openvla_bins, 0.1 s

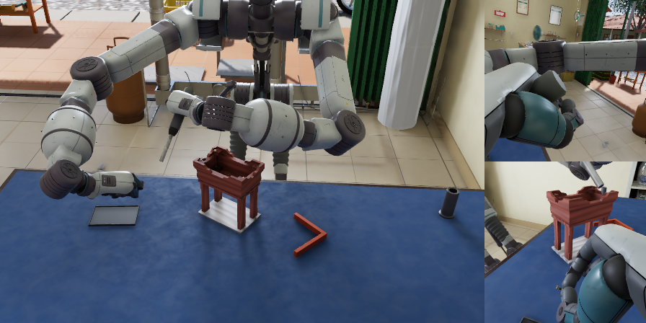R -347 98 1512, 6 40 91, 99 -15 0, 0, tips 24 51 132, 28 67 134, 9 56 79. L -175 -156 1544, -6 15 99, 93 37 0, 0, tips 47 -80 126, 30 -52 80, 8 -50 80. Base. Camera 1803, 0 -83 -55

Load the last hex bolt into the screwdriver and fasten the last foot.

133 125 124 138 137 133 0 128 128 128 128 128 128 128 128 128 128 128 128 128 128 128 0 128 128 128 128 128 128 128 128 128 128 128 128
